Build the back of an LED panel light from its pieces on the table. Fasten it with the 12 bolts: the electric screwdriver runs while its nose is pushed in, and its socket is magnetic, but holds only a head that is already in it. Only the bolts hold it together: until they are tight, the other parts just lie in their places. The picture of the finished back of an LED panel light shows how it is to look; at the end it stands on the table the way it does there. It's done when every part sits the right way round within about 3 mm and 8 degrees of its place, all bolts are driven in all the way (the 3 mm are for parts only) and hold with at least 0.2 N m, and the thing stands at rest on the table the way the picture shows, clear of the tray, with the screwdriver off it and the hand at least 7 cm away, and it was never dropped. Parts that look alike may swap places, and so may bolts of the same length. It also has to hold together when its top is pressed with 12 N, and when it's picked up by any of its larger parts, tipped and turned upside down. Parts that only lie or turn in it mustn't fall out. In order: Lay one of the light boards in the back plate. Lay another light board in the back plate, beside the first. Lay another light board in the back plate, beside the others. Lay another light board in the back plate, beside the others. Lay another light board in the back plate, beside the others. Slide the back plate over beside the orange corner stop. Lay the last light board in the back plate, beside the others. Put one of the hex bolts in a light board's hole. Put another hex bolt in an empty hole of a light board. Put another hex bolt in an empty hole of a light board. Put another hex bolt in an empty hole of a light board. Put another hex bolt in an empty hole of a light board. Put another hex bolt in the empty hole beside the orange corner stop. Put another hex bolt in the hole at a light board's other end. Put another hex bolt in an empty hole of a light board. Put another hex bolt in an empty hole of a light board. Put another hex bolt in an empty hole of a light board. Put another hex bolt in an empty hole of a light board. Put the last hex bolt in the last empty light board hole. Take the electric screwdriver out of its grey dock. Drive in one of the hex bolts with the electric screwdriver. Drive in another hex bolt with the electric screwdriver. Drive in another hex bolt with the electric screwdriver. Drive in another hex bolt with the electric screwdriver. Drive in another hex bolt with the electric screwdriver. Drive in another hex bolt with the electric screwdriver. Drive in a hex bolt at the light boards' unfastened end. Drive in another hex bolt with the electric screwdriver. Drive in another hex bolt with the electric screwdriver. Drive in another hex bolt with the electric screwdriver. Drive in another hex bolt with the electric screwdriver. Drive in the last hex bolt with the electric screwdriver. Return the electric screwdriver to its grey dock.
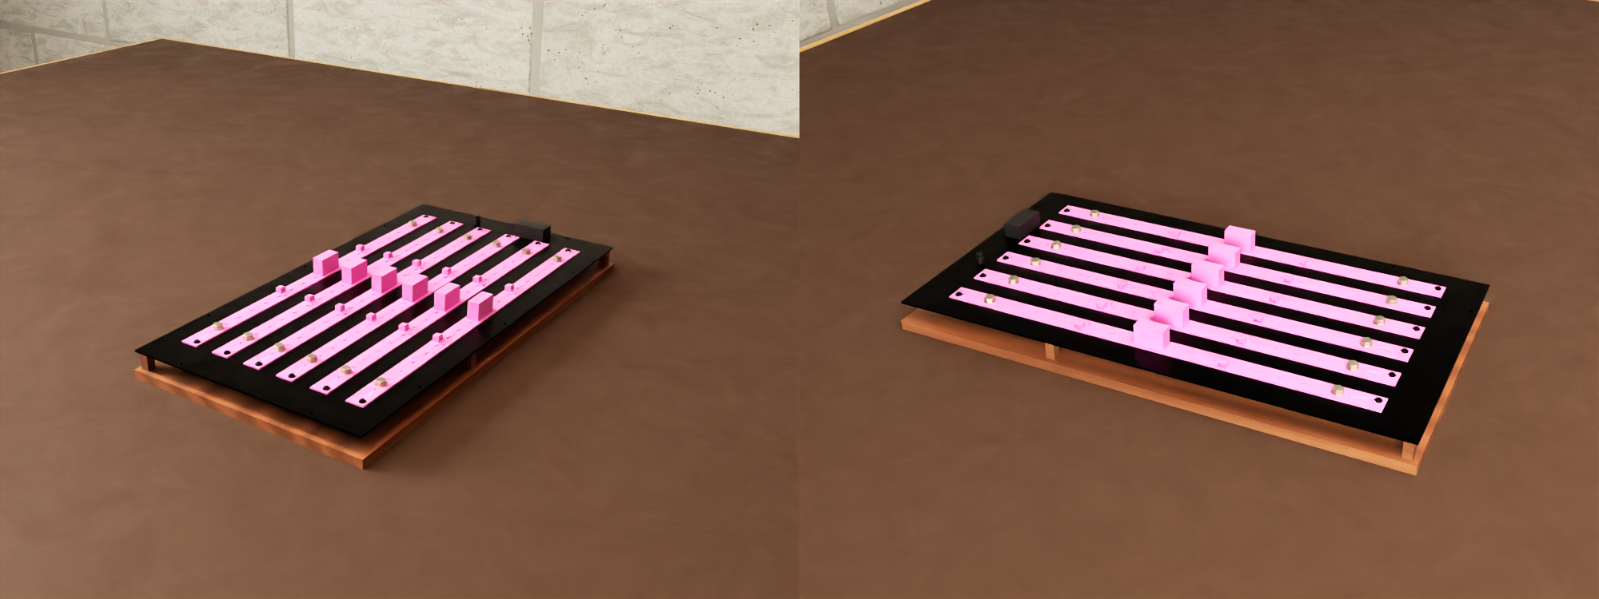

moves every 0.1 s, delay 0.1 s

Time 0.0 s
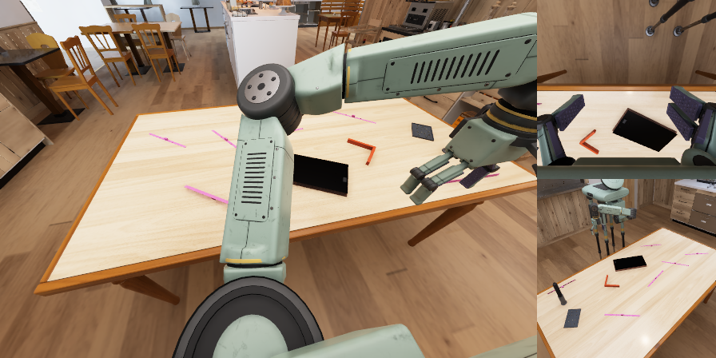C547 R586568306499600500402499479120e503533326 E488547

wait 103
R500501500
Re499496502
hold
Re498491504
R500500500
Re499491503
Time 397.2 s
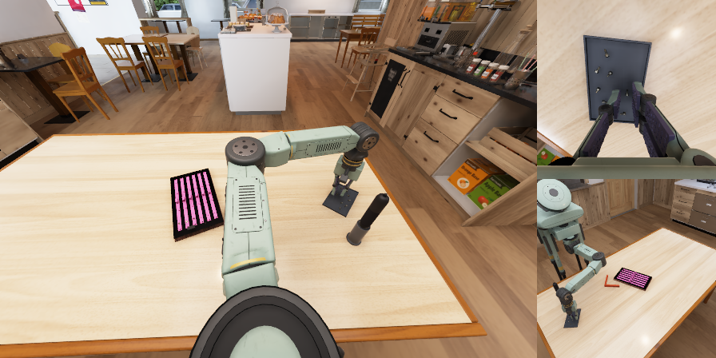C544 R572635370499600501417499556018e488571338 E498545

hold
R499500500
hold
hold
hold
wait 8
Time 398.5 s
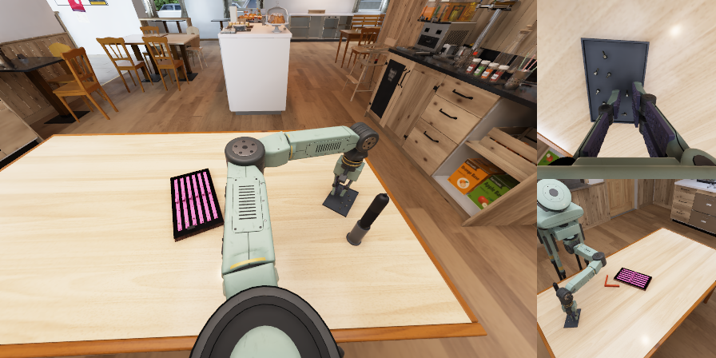C544 R572635370499600500418499557018e488571338 E498545

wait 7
R500500500500500500492
R500502500
R499504499
R499505499
R499505499
R500505499
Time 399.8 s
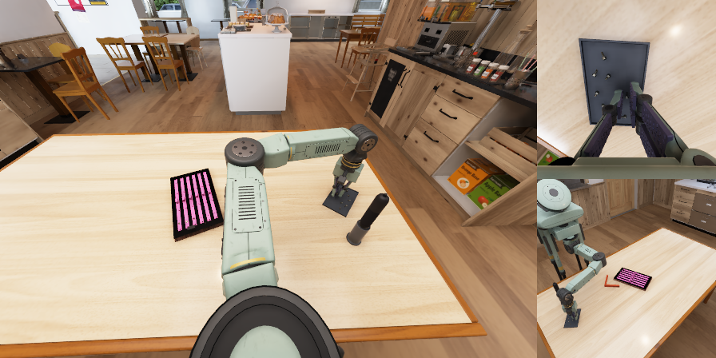C544 R572637369499600500418499557010e487572338 E498545

R500504500
R500503501
R500502501
hold
R500501500
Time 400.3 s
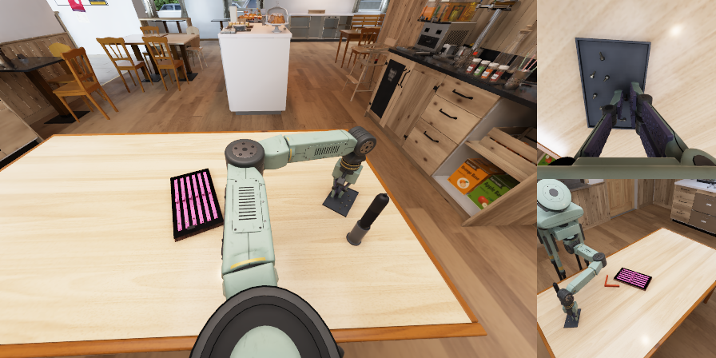C544 R572639369499600500418499557010e487573338 E498545

R500500500500500500497
R500500500
hold
R500500500500500500497
hold
hold
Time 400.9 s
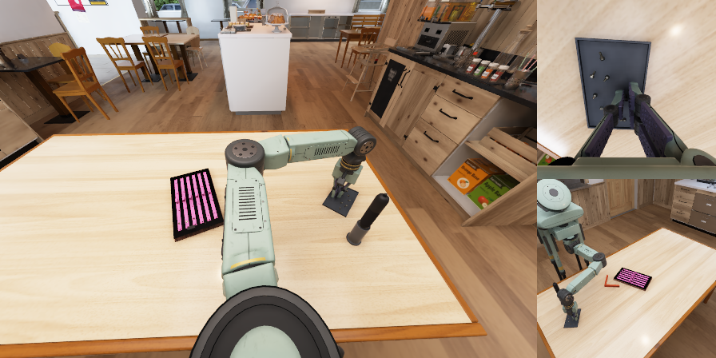C544 R572639369499600500418499557006e487573338 E498545

hold
hold
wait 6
R500498500
R500496500
R495492498500497500500
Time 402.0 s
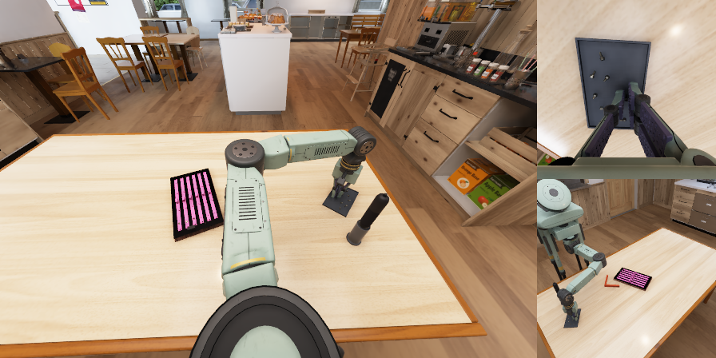C544 R572638369499600500418499557006e487573338 E498545

R488489496500494500500
R477486492500489500500
R468487489500483500500
R462488486500479500500
R458489484500477500500
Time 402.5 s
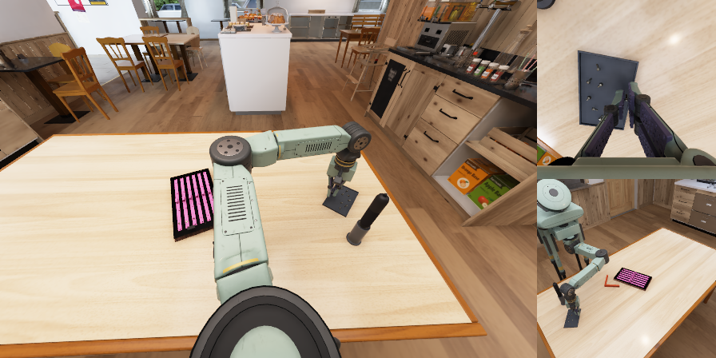C544 R563633366500600501410499543006e478569335 E498545

R457489484499477500500
R456489485499476500500
R455489485499476500500
R456491484499476501500e462495476
R455492484499476501500
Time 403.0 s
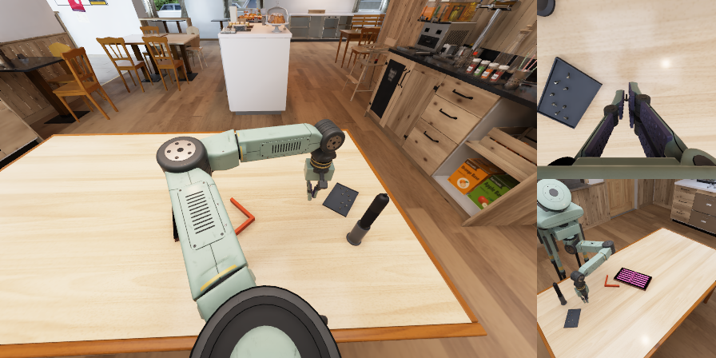C544 R537626357500600501400500496006e451563322 E498545

R456493484499476500500
R456495484499476500500
R457496485499476501500
R457497487499476501500
R456496488499476500500
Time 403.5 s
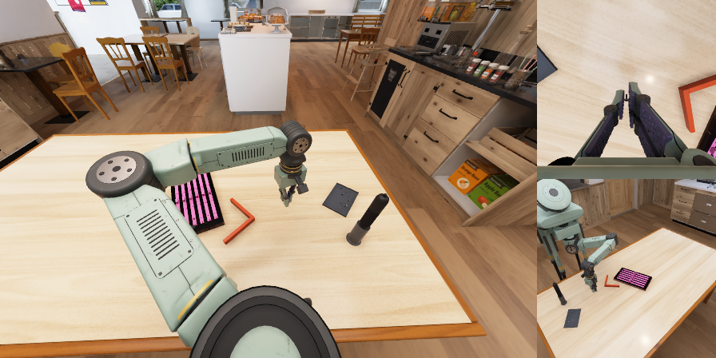C544 R513623348499600500412500453006e432561304 E498545

R455496488499476500500
R454496488500476500500
R453498487500476501500
R455501487499476501500
R455502488499476500500
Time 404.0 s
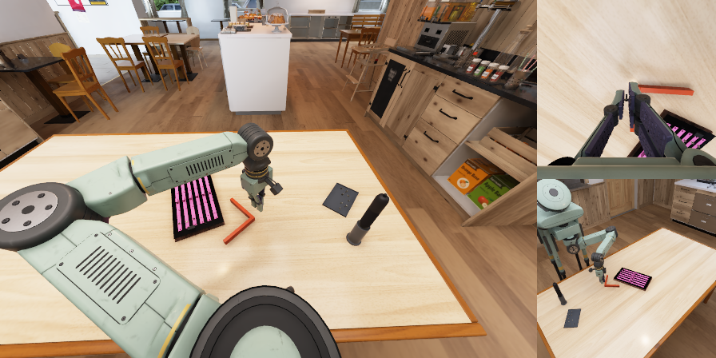C544 R489622341500600500441500419006e419559281 E498545

R453503488500476500500
R454505486500476501500
R454508485499476501500
R454508485499477500500
R454507484500477500500
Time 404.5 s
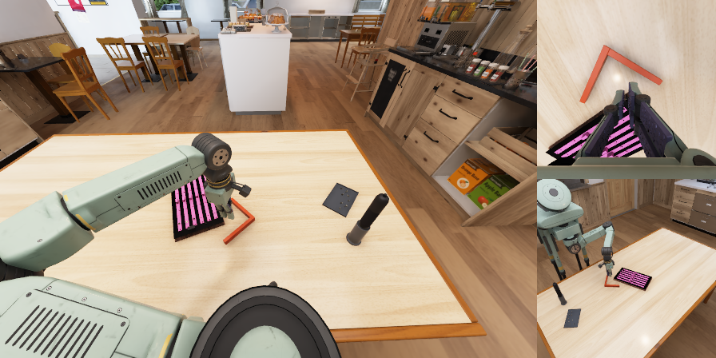C544 R464624334500600499483499401006e413561257 E498545

R454507485500476501500
R456507486500476501500
R456508487500477500500
R455508486500477500500
R461509487500480500500
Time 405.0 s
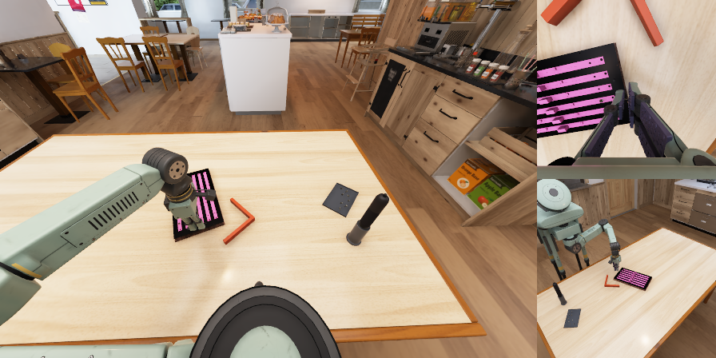C544 R439629326500600500528500404006e413562238 E498545

R470510490500484501500
R480510494499489501500
R489508497
R496505499500499500500
hold
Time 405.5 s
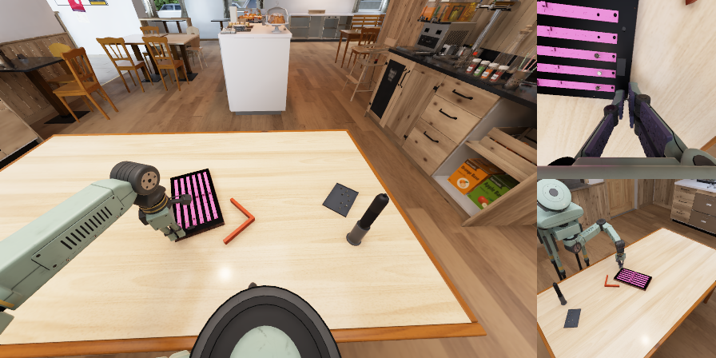C544 R427633322500600499547499412006e413564233 E498545

R500500500500500501500
hold
hold
hold
hold
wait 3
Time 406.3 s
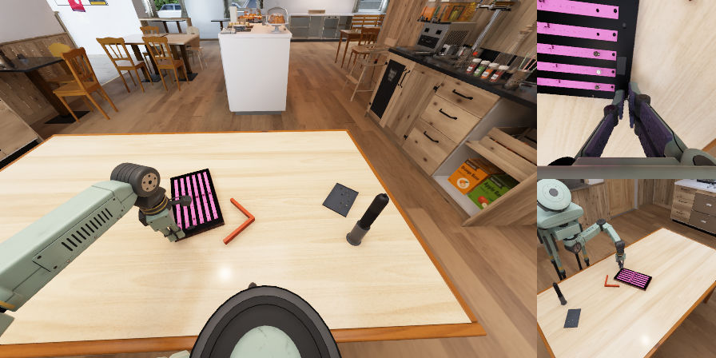C544 R427633322500600499547500412006e413564234 E498545

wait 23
R501501501
R500502501
R499503501
hold
R500502501
hold
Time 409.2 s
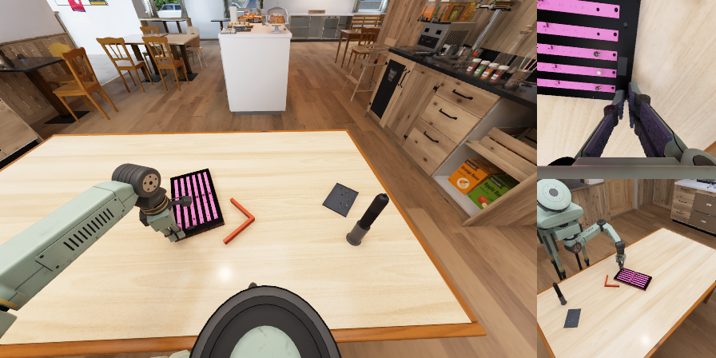C544 R427635322500600499547500412006e413564234 E498545

R500501500
hold
R499501499
hold
R500501500
R500500500
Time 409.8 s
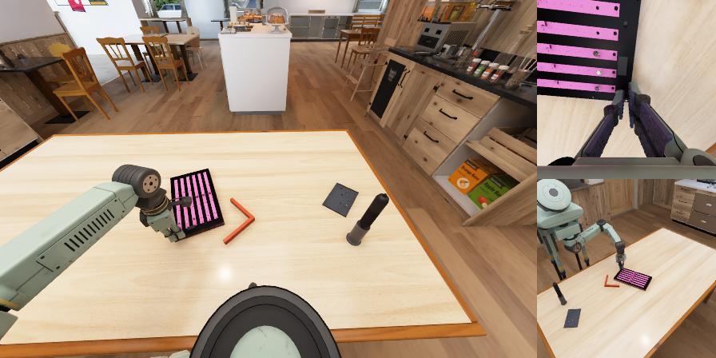C544 R427635322500600499547500412006e413565234 E498545

hold
hold
hold
hold
hold
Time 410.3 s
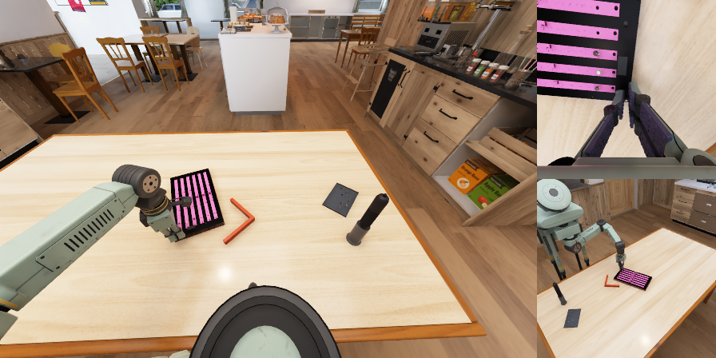C544 R427635322500600499547500412006e413565234 E498545

hold
hold
R500500500500500500503
hold
hold
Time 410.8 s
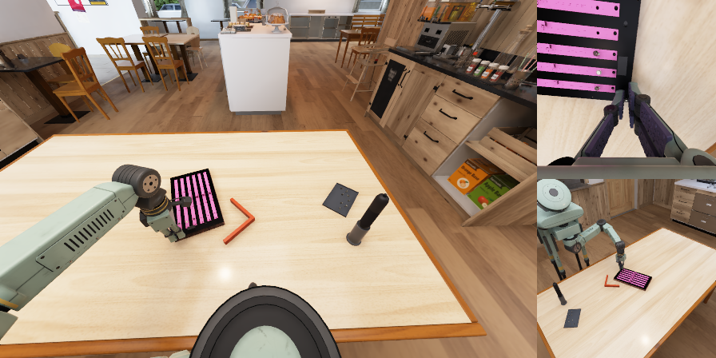C544 R427635322500600499547500412009e413565234 E498545

hold
R500500500500500500506
R500499500500500499500
R500499500501500498500
R499498499504501493500
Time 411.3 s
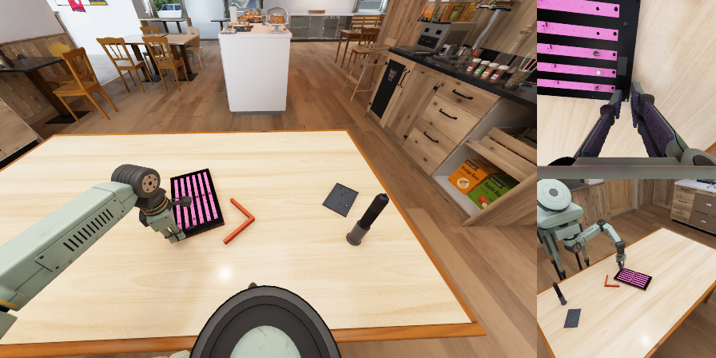C544 R427635322501600500547499412015e413565233 E498545

R499497499507501487500
R498497498510502481500
R498499498512503477500
R497500498512503475500
R497501498512503475500
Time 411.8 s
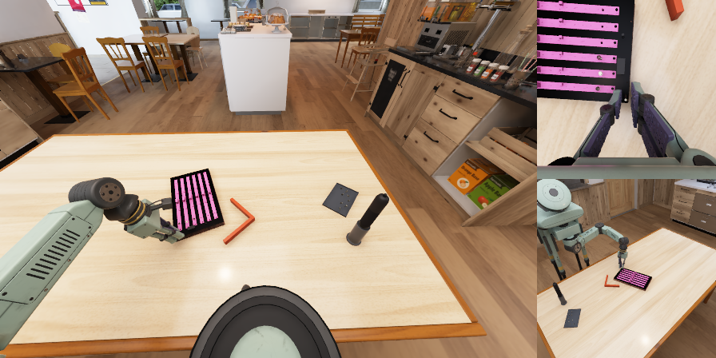C544 R426634321536592517543499410015e415581222 E498545

R497501498512503475500
R497501498512503474500
R497502499512502474500
R497502499511501474500
R497502499510500476500
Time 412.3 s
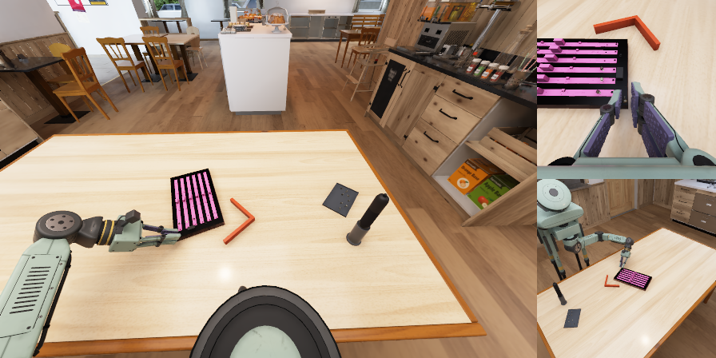C544 R424634320571563531539500408015e418600220 E498545

R497503499510500477500
R498502500508500482500
R499501500505500488500
hold
R500501500
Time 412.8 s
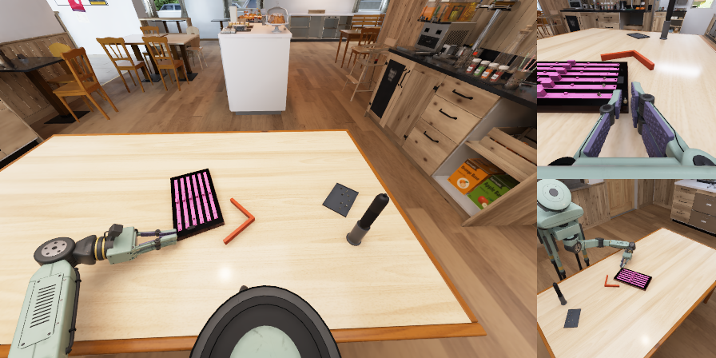C544 R423635320587531538540500408015e422615223 E498545

R500500500500501500500
hold
hold
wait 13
R500500500500498500496
R500501500500494500500
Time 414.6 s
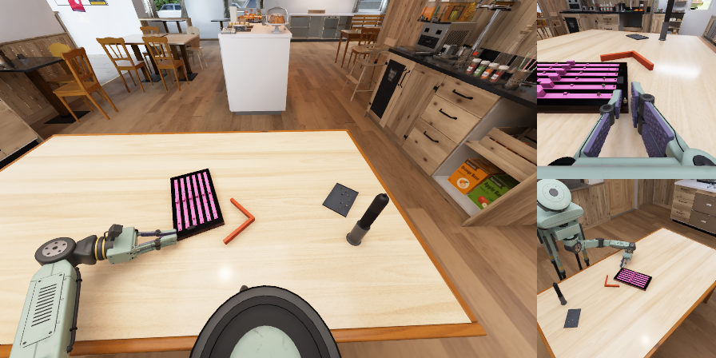C544 R423635320588531537539500408015e422615223 E498545

R500501500500491500500
R500501500500489500500
R500501500500491500500
R500501500
hold
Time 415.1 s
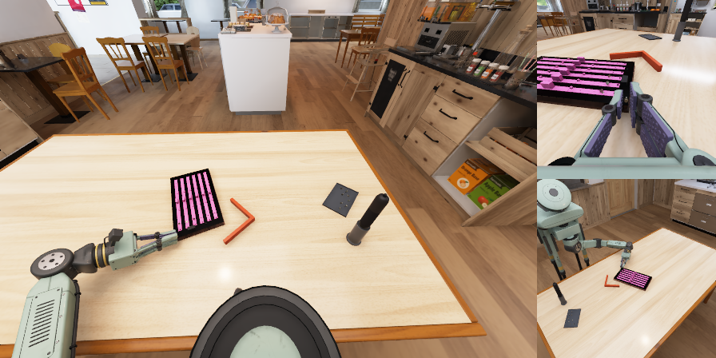C544 R423636320581531550553500415011e427618216 E498545

hold
R500500500500500500496
hold
hold
hold
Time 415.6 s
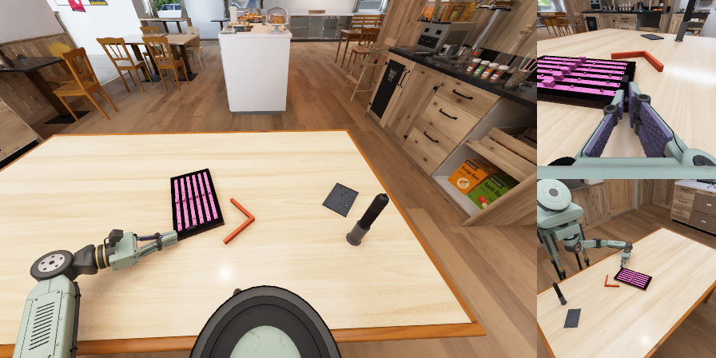C544 R423636320581531550553500415007e426618216 E498545

hold
R500500500500500500497
hold
hold
hold
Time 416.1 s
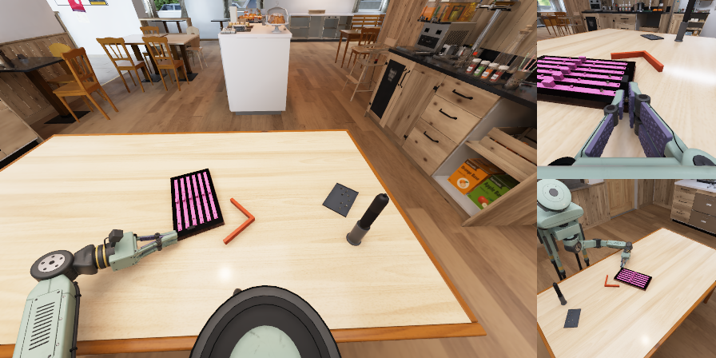C544 R423636320581531550553500415006e426618216 E498545

hold
hold
hold
hold
hold
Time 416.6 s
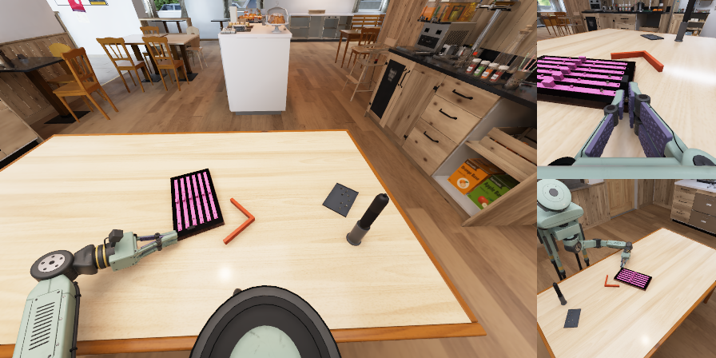C544 R423636320581531550553500415006e426618216 E498545

hold
R500500500500500500504
hold
hold
hold
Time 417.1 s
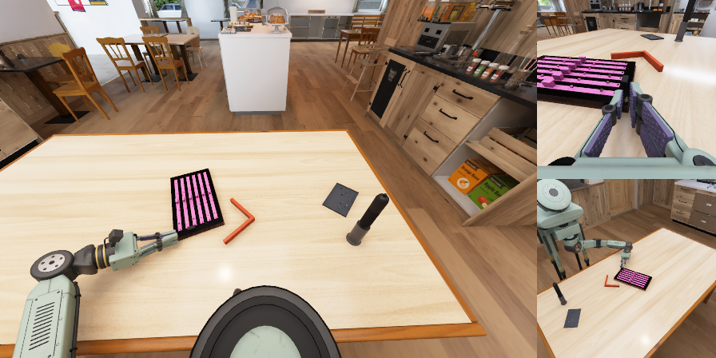C544 R423636320581531550553500415010e427618216 E498545

R500500500500500500505
R500499500
R500498500
hold
hold
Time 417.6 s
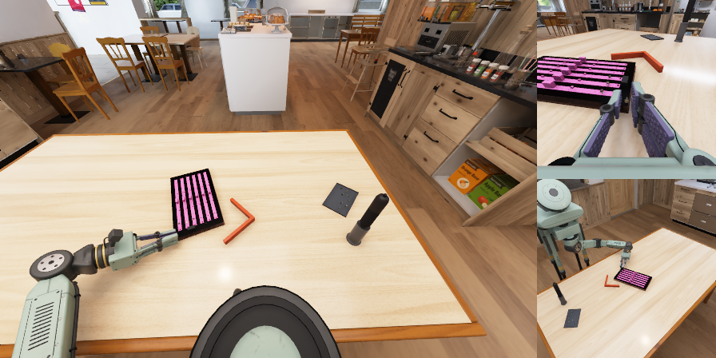C544 R423635320581531550553500415015e426618216 E498545

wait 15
R501500500500500500496
R501501500500501500500
hold
R501501500500502500500
hold
R501501501
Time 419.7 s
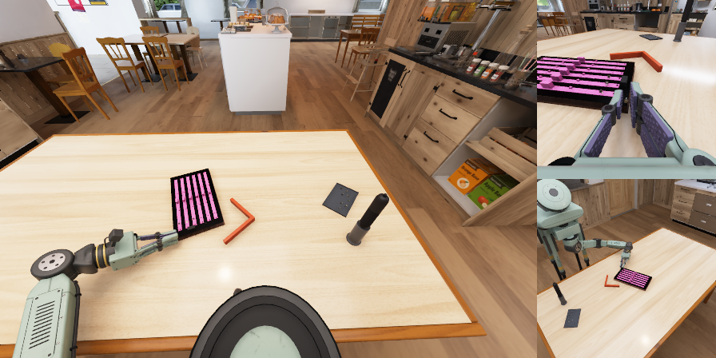C544 R424636320582531548551500414011e426618217 E498545

R500501501500500500496
hold
hold
R500500500500500500497
hold
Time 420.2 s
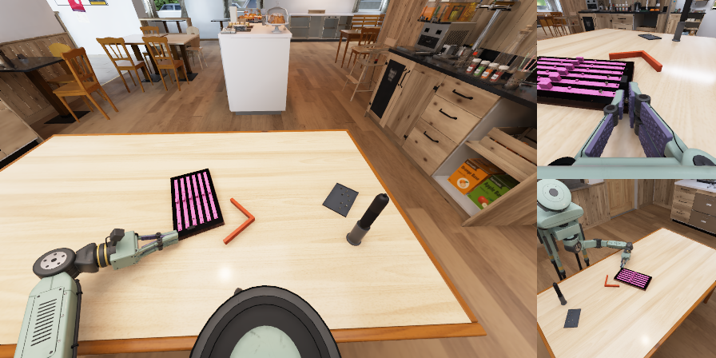C544 R424636320582531548551500414006e426618217 E498545

hold
hold
hold
hold
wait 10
R500498499499500502500
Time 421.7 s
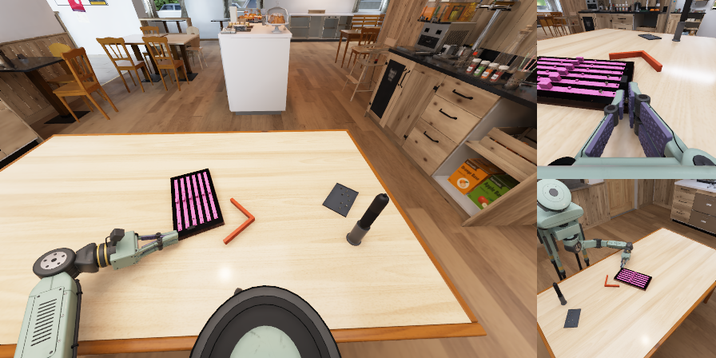C544 R424636320582531548551500414006e426618217 E498545

R500496499497500505500
R502493500493500511500
R503489501490499517500
R505487502487497522500
R506487503485494524500
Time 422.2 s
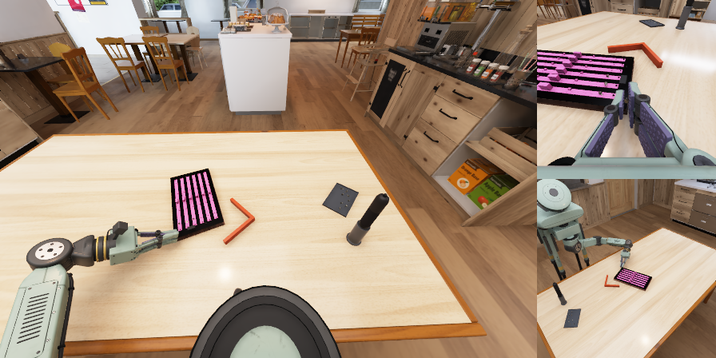C544 R425632320573552544552500414006e422605214 E498545

R509489506485487521500e492449489
R511492510486480518500
R512495512487474514500
R513496514487469511500
R513498516486468509500
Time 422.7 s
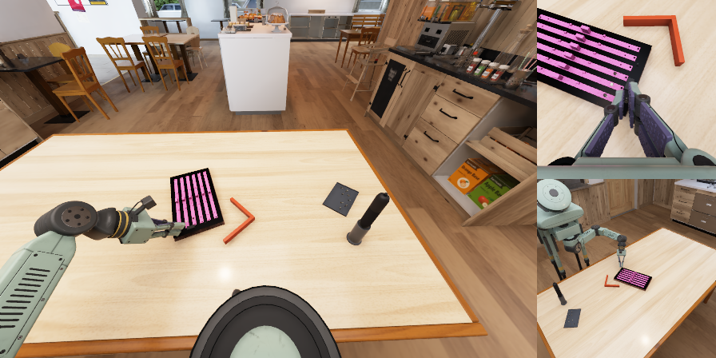C544 R430627325534584542578500437006e419576211 E498545

R513500516486468508500e493443532
R513502517485467507500
R512503516484467504500
R511504517483467502500e496472560
R510503518483468500500e496491561
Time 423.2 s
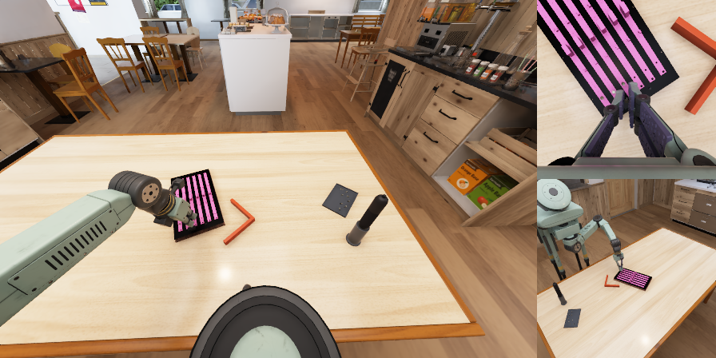C545 R437625331501597525600501493006e416548233 E498545

R509505516485471499500
R507506514487474498500
R505507510490481498500
R503506506494489498500
R501503502498495499500
